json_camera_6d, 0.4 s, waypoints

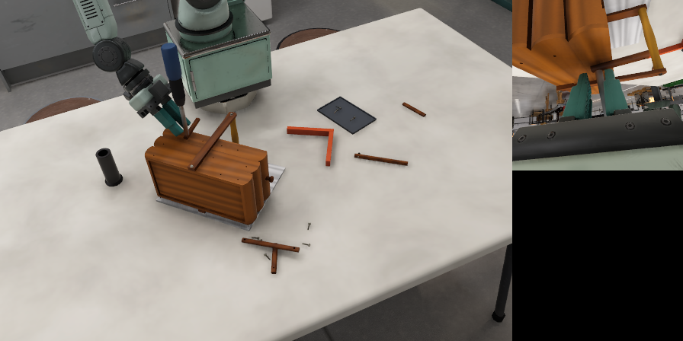R -181 -106 1168, 65 71 28, 46 -65 60, 21. Camera 920, -8 -71 -70
{"arm": {"position": [-0.181, -0.106, 1.168], "rotation": [-0.608, 0.267, 0.748, 0.457, -0.653, 0.604], "gripper": 0.021}}

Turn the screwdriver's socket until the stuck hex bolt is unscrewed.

{"arm": {"position": [-0.180, -0.108, 1.169], "rotation": [-0.537, 0.183, 0.823, 0.607, -0.594, 0.528], "gripper": 0.021}}
